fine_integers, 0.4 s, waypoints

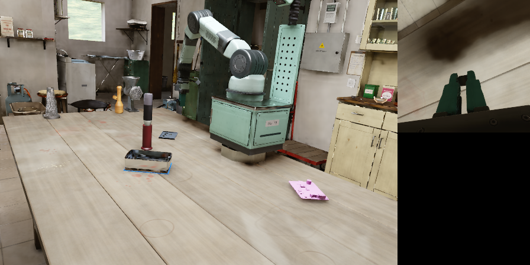R -56 -589 109, 0 -1 -100, 29 96 -1, 14. Camera 884 850 420, -58 -77 -27, -81 58 8
-5626,-58928,10880,-4538,-31085,93,1393

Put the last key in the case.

3006,-49835,20837,-1960,-31376,-32,955
